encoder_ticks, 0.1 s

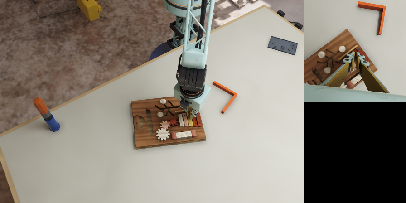R joints 39 64 92 9 34 -157, 657 -463 61, -7 17 -98, 94 34 -1, 6. Torso joints 295. Base. Camera 1098 -937 1103, -47 29 -83, 54 84 -1
2487,2779,3092,2151,2438,266,6,295,0,0,2048

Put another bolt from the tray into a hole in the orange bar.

2487,2779,3091,2151,2439,266,21,295,0,0,2048
